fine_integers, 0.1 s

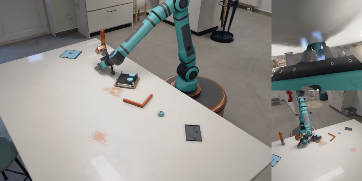R 772 -23 775, 50 -64 -58, 79 62 0, 37. Base. Camera 948 1628 1691, -22 -79 -57, -96 27 0
77166,-2258,77513,9781,20087,-5071,3701,0,0,0

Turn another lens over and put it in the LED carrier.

77173,-2281,77987,9818,20169,-5040,3062,4,-13,-1
